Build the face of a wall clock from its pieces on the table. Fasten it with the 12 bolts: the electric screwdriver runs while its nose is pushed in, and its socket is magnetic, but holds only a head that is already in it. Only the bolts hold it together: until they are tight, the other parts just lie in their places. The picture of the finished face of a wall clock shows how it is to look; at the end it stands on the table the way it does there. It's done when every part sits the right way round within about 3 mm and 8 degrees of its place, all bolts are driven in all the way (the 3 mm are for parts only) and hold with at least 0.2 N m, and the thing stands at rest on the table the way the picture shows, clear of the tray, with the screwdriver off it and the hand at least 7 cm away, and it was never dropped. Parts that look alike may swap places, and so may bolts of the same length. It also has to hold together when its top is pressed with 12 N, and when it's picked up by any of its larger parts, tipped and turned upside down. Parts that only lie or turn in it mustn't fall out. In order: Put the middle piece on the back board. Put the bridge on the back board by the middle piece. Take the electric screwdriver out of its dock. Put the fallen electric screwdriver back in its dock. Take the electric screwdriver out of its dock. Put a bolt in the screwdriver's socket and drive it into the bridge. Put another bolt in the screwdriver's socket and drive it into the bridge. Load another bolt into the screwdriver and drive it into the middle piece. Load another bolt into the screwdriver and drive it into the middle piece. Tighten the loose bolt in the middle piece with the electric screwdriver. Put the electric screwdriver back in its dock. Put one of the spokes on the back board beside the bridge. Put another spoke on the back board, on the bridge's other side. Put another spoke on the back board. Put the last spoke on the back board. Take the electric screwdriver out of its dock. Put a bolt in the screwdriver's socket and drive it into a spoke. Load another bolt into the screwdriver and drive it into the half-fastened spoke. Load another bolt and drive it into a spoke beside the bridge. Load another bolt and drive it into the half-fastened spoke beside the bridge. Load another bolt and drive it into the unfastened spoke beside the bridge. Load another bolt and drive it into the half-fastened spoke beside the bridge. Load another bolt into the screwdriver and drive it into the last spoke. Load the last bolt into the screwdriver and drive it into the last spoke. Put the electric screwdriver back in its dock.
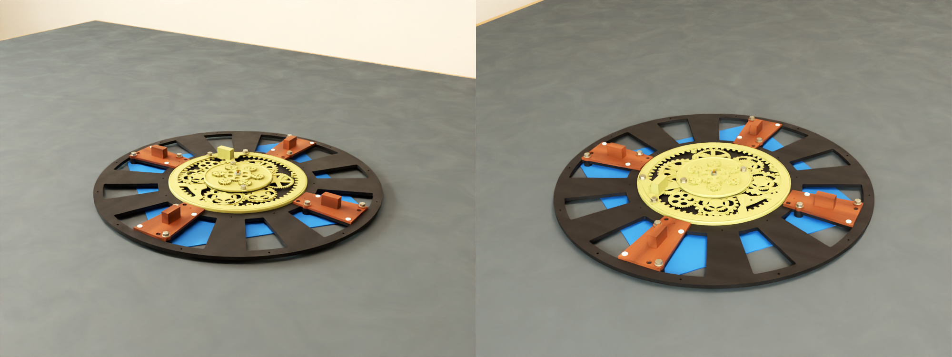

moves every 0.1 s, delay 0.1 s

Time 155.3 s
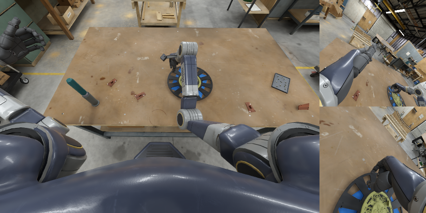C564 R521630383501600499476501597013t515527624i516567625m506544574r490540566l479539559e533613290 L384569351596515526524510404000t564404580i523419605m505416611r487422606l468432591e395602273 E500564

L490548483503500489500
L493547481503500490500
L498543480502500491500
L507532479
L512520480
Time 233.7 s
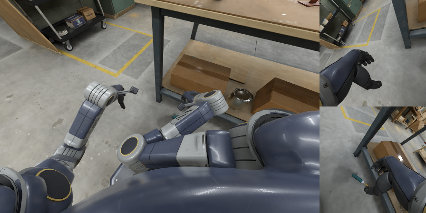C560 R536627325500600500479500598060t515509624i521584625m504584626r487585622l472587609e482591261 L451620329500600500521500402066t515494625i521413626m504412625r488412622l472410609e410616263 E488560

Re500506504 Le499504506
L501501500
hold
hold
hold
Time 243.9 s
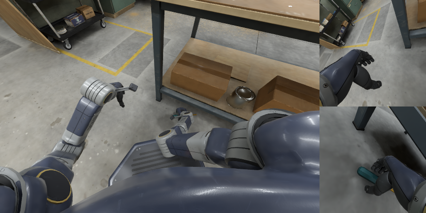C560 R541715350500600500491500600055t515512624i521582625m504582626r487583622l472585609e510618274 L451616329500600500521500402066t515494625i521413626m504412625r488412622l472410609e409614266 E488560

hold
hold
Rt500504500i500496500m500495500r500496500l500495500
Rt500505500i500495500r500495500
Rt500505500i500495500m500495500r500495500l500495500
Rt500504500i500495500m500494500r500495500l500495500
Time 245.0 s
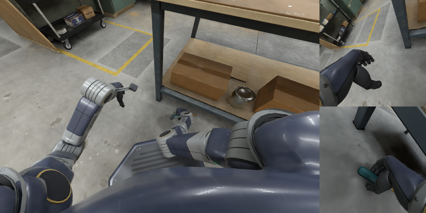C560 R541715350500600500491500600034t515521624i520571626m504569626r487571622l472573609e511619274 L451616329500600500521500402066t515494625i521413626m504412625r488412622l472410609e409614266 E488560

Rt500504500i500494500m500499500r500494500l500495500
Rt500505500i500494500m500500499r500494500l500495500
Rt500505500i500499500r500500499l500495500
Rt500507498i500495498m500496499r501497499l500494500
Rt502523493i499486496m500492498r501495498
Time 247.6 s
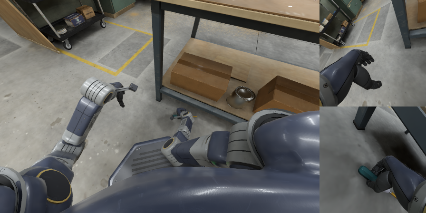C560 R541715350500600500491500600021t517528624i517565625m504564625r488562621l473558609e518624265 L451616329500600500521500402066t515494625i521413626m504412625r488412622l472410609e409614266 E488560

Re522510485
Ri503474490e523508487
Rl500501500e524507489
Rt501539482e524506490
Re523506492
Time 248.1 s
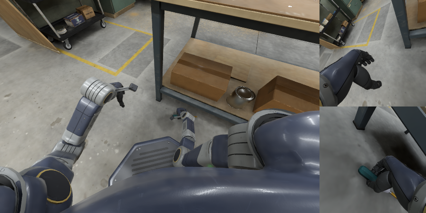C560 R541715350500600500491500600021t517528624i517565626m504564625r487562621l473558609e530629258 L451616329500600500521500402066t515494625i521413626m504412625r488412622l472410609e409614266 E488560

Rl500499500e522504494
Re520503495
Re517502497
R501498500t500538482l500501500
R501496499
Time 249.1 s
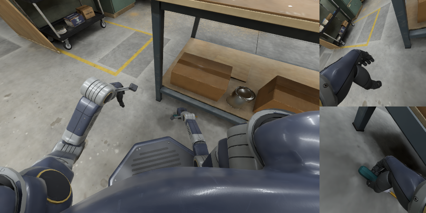C560 R541711348500600500491500600021t516528624i517565626m504564625r487563622l473558609e554631251 L451616329500600500521500402066t515494625i521413626m504412625r488412622l472410609e409614266 E488560

R501484478i505473488
R501483478
R501481479500501500500i505473489
R499476481500503500500l500499500e519490486
R499470483500505500500t501539482
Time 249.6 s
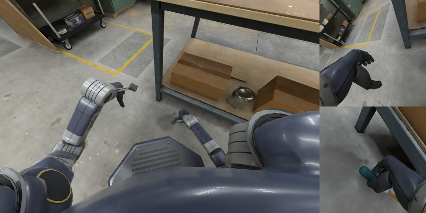C560 R542703337500600500492500600021t514528624i515564625m504563625r487562622l473559609e574626242 L451616329500600500521500402066t515494625i521413626m504412625r488412622l472410609e409614266 E488560

R498466487500507500500r500496499
R497464490499508500500l500501500
R496462493499509500500t501539482
R496461493500509499500
R496461494500509499500l500499500e500500498
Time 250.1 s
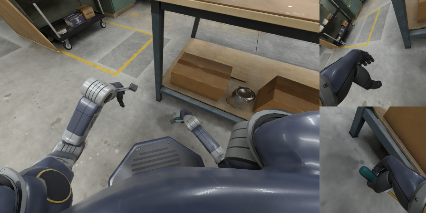C560 R541685330499600500505500600021t514528624i516564625m504564625r487563622l473558609e578622235 L451616329500600500521500402066t515494625i521413626m504412625r488412622l472410609e409614266 E488560

R497461495500508499500
R497461495500507500500
R497460496499506500500l500501500
R498461497499505499500t501539482
R499461497500504499500m500487494
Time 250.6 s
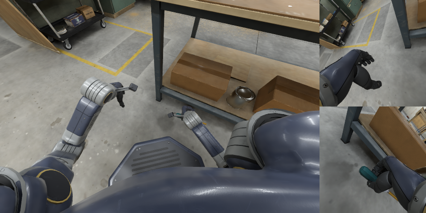C560 R539664326499600500520500598021t514528624i516564625m504564625r487563622l472558609e577623234 L451616329500600500521500402066t515494625i521413626m504412625r488412622l472410609e409614266 E488560

R499461498500504500500l500499500
R499461498500504500500
R499461498499505499500m502488494
R499461498499505499500l500501500
R499462498500504500500
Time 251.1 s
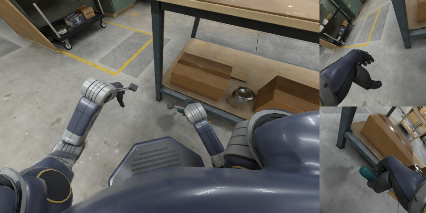C560 R538643325500600500528500596021t513528624i515564625m503564625r487563622l472558609e568627240 L451616329500600500521500402066t515494625i521413626m504412625r488412622l472410609e409614266 E488560

R499464498500504500500
R499473499
R499483499500502499500l500499500
R499491499
R499496500
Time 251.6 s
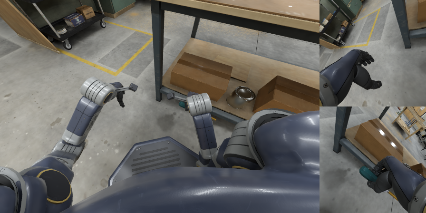C560 R538626324500600501535500594021t513528624i516564625m504564625r487563622l472558609e552631251 L451616329500600500521500402066t515494625i521413626m504412625r488412622l472410609e409614266 E488560

Rl500501500
hold
hold
Rl501499500
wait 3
Rt502539482l500501500
hold
Rm500487494
Rl500499500
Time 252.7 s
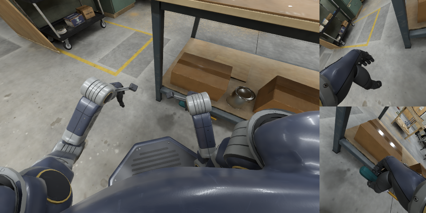C560 R538626324500600500535500594021t513528624i516564625m504564625r487563622l473558609e552631251 L451616329500600500521500402066t515494625i521413626m504412625r488412622l472410609e409614266 E488560

hold
Rm502488494
Rm502488495l500501500
hold
Rt503539482
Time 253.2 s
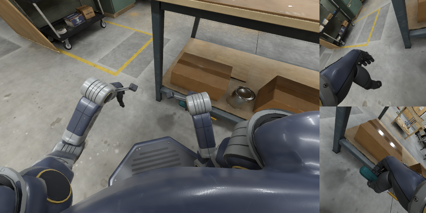C560 R538626324500600500535500594021t513528624i515564625m503564625r487563622l473558609e552631251 L451616329500600500521500402066t515494625i521413626m504412625r488412622l472410609e409614266 E488560

Rl500499500
Rr500496499
hold
Rl500501500
Rr500495499
hold
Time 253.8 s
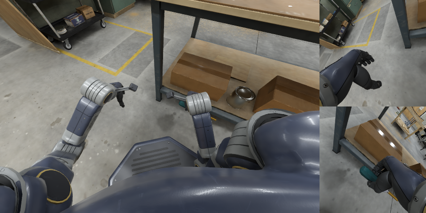C560 R538626324500600500535500594021t513528624i515564625m503564625r486563622l473558609e552631251 L451616329500600500521500402066t515494625i521413626m504412625r488412622l472410609e409614266 E488560

Rm501487494
Rr501495498l500499500
hold
Rm501488494
Rl500501500
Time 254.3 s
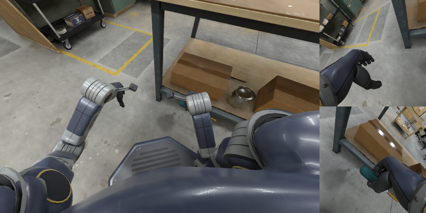C560 R538626324500600500535500594021t514528624i515564625m502563625r486562622l473558609e552631251 L451616329500600500521500402066t515494625i521413626m504412625r488412622l472410609e409614266 E488560

hold
hold
R500498499l500499500 L500498499
R500494499e499495501 L500494499e499494500
R500489500e499489501 L500489500e499489500
R500484500t502539482l500501500e500484500 L500485500e500485499
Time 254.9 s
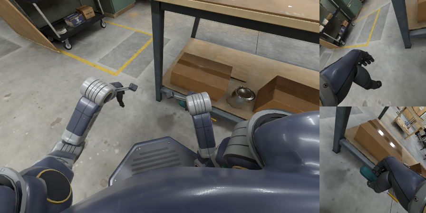C560 R538626324500600500535500594021t514528624i515564625m502563625r486562622l473558609e552631251 L451616329500600500521500402066t515494625i521413626m504412625r488412622l472410609e409614266 E488560

R500480499e500481500 L500481500e500482499
R500476499e500477500 L500477499e500477499
R501473500l500499500e499473500 L500473499e500474499
R500469500e499469500 L500470500e500470499
R500466499e501464499 L500467500e501466498
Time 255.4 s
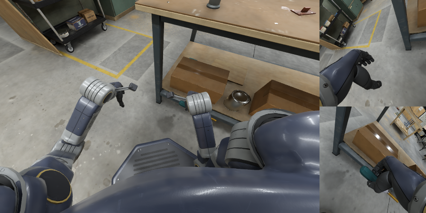C560 R538625324500600501535499594021t514528624i515564625m502563625r486562622l473558609e552631252 L451615329500600500521500402066t515494625i521413626m504412625r488412622l472410609e409613267 E488560

R501464500t501539482l500501500e503458498 L500465500e502462495
R500460500498500499500e505452496 L500463499e503459491
R501456501e506445494 L501462500e504455488
R500457501l500499500e508439488 L501462500e506453483
R498459501e510433480 L501463500e508452479
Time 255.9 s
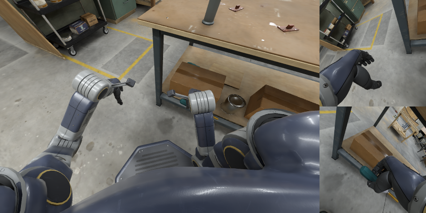C560 R538619324500600504534496594021t514528624i515564625m502563625r486562622l472559609e549630258 L451608329501600501520501402066t515494625i521413626m504412625r488412622l472410609e407607272 E488560

R499460502e512428474 L501464500e509451474
R500461502l500501500e514424469 L501466500e511452470
R499463503e516422464 L502468500e513453467
R499457502m502489495e516415465 L502470500e516454461
R499445503e516405465 L502472500e520456451
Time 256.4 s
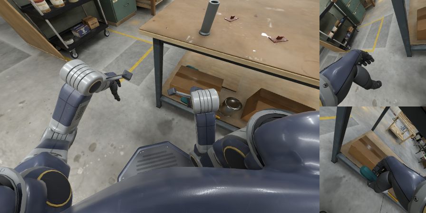C560 R538616324500600505534495594021t514528624i515564625m502563625r486562622l472558609e548631260 L451599329501600502520502402066t515494625i521413626m504412625r488412622l472410609e404601278 E488560

R499438502l500499500e516397464 L502477500e524460443
R499433502r501495498e516391464 L502482500e527465437
R499430502t501538482e516388464 L502487500e531471433
Rl500501500e516387464 L502492500e535478431
Rm501488495e516387464 L502495500e537483429
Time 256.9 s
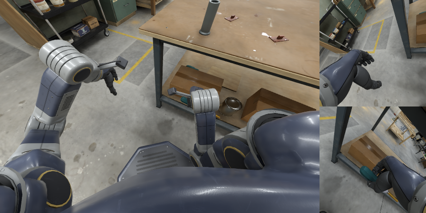C560 R538616324500600506534495594021t514528624i515564625m503563625r486562622l472558609e548631260 L451589329502600502519502402066t515494625i521413626m504412625r488412622l472410609e400590283 E488560

Re516387464 Le537484429
Rl500499500e516387464 Le537484429
Rt501539483e516387464 Le537484429
Re516387464 Le537484429
R499429502l500501500e293405542 L502495500e486469505
R499426502 L502492500
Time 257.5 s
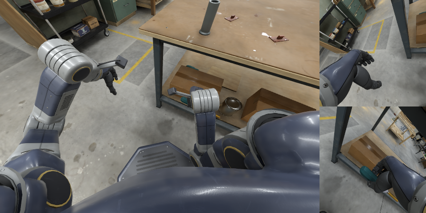C560 R539614325502600508534492594021t513527624i515563625m502563625r486562622l472558609e548631260 L451589329502600502519501402066t515494625i521413626m504412625r488412622l472410609e400590284 E488560

R489451482t500539482e313400515 L500490500e496481501
R482483466l501499500e358408482 L501486499e500487499
R481497466e413427469 L501481498e500482499
R489491480e466455480 L501478498e500479499
R499476496i504475490e494470496 L501474500e500475499
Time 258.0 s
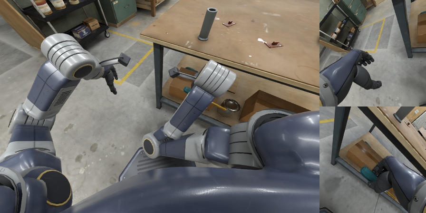C560 R538598324500600500535500594020t511527624i515562625m502563625r486563622l473558609e498610272 L451588329500600500521500402066t515494625i521413626m504412625r488412622l472410609e397583285 E488560

R501470501t502539483l500501500e500470500 L501470500e500471499
R500467500t503539482i500480492e502467499 L500468499e500468499
R501464499t505539482i493498499m502487494r501491497e504465497 L500465499e501466497
R501462499t506540482r501491497l500499500e506462494 L501463499e502465496
R501461500t506538483i496489496r501492497e510461490 L501462500e502464495
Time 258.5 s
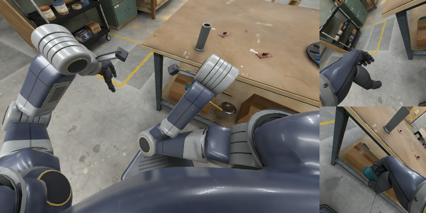C560 R538594324501600501535499594019t512529623i524562625m503565625r486564622l473559609e494606273 L451583329500600501521500402066t515494625i521413626m504412625r488412622l472410609e396579286 E488560

R501461500i497481493e514461487 L501463500e503464493
R502462500t502535484i497479492l500501500e518461483 L501464499e504465491
R502463500i497480493e521462480 L501464499e504466489
R502464500i497481493e525464478 L500466499e505468488
R502466500e528467475 L501469499e507472488
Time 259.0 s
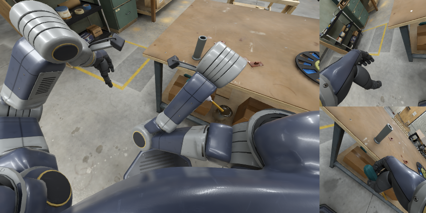C560 R537587324502600502535497594019t514530623i523563625m503565625r486562622l473558609e489598277 L451576329500600501520500402066t515494625i521413626m504412625r488412622l472410609e395572288 E488560

R502469500l500499500e530471473 L501472499e508476488
R503473500e532475472 L501476499e508480487
R503477500e533479472 L501480499e508484487
R503481500l500501500e532484472 L501485499e508489487
R502486500e531488472 L502489499e508493488
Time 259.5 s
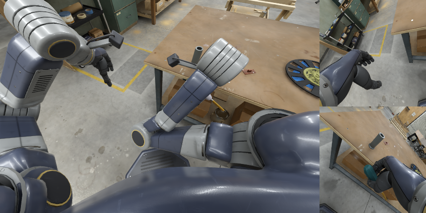C560 R538587324502600502535497593019t514530623i523563625m503565625r486562622l473558609e488597278 L451576329501600501521500402066t515494625i521413626m504412625r488412622l472410609e394570288 E488560

R502492500e529493474 Le507497488
Ri497481493l500499500e525496478 Le506501489
Rr502494498e520497482 Le505501490
Ri498480492e513497487
Rl500501500 Le502500496
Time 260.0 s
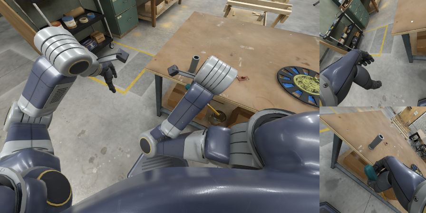C560 R538597324501600500535500594019t514530623i522563625m503565625r486562622l473558609e494607272 L451586329500600500521500402066t515494625i521413626m504412625r488412622l472410609e396580286 E488560

Rt503535484 L500499499
Rt503536484i497482493 B500500498
Rl500499500 B500500490
R501498499 B500500478
B500500465
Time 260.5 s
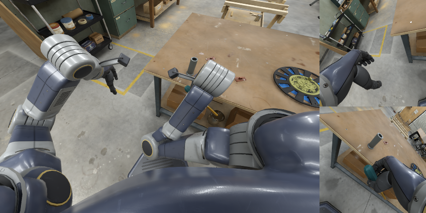C560 R538598324500600500535500594018t515530624i524562625m503565625r487562622l473558609e496608271 L451588329500600500521500402066t515494625i521413626m504412625r488412622l472410609e396582284 E488560

Ri497481493l500501500 B500500454
B500500445
Rr501493497 B500500437
Rt503536484 B500500431
Rl500499500 B500500427
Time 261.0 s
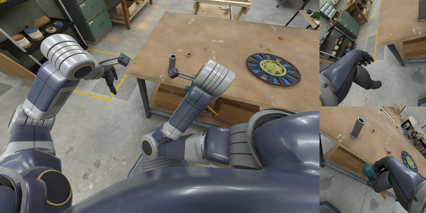C560 R538598324500600500535500594018t515530624i523562625m503564625r487562622l473559609e495608271 L451588329500600500521500402066t515494625i521413626m504412625r488412622l472410609e395582282 E488560

Rr501494498 B500500424
B500500424
Rl500501500 B500500426
B500500430
Ri497480492 B500500436
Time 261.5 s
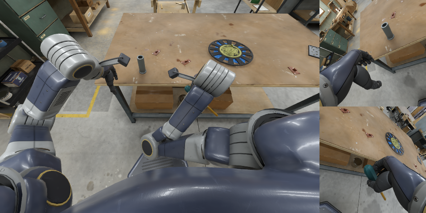C560 R538598324500600500535500594018t515530624i523562625m503564625r487562622l473558609e495608270 L451588329500600500521500402066t515494625i521413626m504412625r488412622l472410609e395582282 E488560

Rl500499500 B500500445
B500500454
Rt503536483 B500500464
Rl500501500 B500500476
B500500489
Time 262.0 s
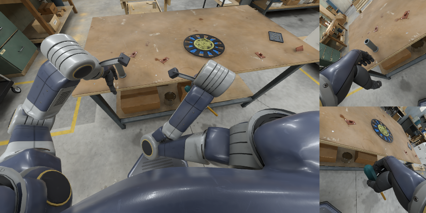C560 R538598324500600500535500594018t515530624i524562625m503564625r487561622l472558609e496608271 L451588329500600500521500402066t515494625i521413626m504412625r488412622l472410609e396582284 E488560

hold
Rm501485493l500499500
hold
Ri496480492
Rm502486494l500501500
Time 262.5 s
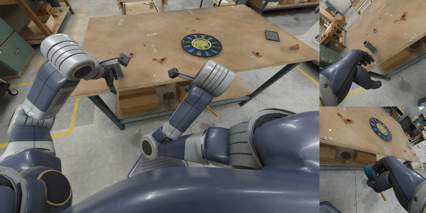C560 R538598324500600500535500594018t516530624i524562625m503564624r487561622l472558609e496608271 L451588329500600500521500402066t515494625i521413626m504412625r488412622l472410609e396582285 E488560

hold
Ri498479492
Rl500499500
Rt502536484
Ri500478491
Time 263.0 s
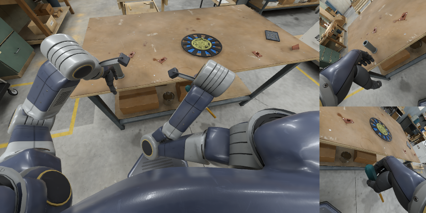C560 R538598324500600500535500594018t516530624i520562625m503564624r487560621l472558609e496608271 L451588329500600500521500402066t515494625i521413626m504412625r488412622l472410609e396582285 E488560

Rl500501500 E506502
E524508
E543514
E550515
Rl501499500 E537511
